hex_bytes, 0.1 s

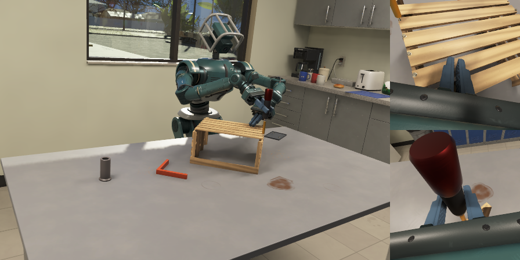R 349 311 1492, 63 49 -60, -69 2 -72, 29. L 316 419 1639, -57 57 -59, -72 1 70, 5. Base. Camera 589, 2 28 96, 100 -8 0

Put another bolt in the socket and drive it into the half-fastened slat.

8097F17FA800800800FFC800800800800800800EE0800800800
